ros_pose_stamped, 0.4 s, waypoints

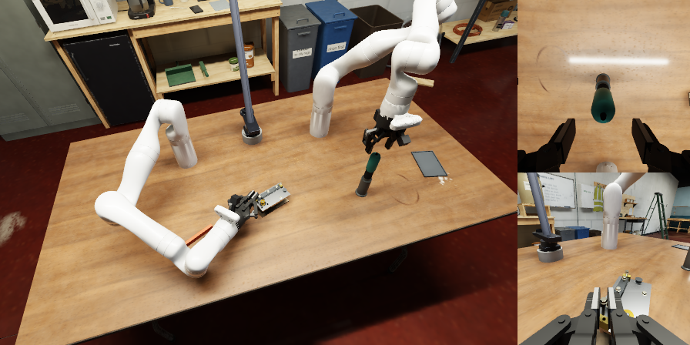R 421 -101 102, -69 72 -13, 72 69 3, 8. L 460 343 263, 0 0 -100, 0 -100 0, 65. Camera 1001 -186 923, -64 13 -76, 26 96 -5
right_pose: {position: {x: 0.4214, y: -0.1007, z: 0.1019}, orientation: {x: -0.285, y: -0.695, z: -0.268, w: 0.604}}
right_gripper: {position: 0.0080}
left_pose: {position: {x: 0.4603, y: 0.3435, z: 0.2628}, orientation: {x: 1.000, y: -0.001, z: -0.002, w: 0.001}}
left_gripper: {position: 0.0653}

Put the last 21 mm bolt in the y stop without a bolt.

right_pose: {position: {x: 0.4214, y: -0.1007, z: 0.0999}, orientation: {x: -0.285, y: -0.698, z: -0.267, w: 0.601}}
right_gripper: {position: 0.0001}
left_pose: {position: {x: 0.4595, y: 0.3434, z: 0.2636}, orientation: {x: 1.000, y: -0.003, z: 0.000, w: 0.001}}
